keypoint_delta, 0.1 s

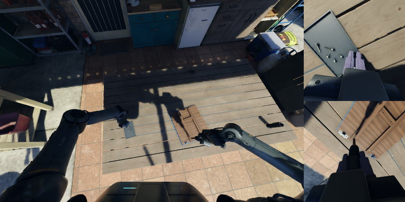R 350 788 15, 0 100 0, 36 0 93, 29. L -258 980 128, -10 98 -19, -89 0 46, 7. Base. Head 0 69. Camera 1002, 0 93 36, 100 0 0

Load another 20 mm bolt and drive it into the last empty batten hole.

R500501500511500527490501473 L500501500496500503504500499 B500500500
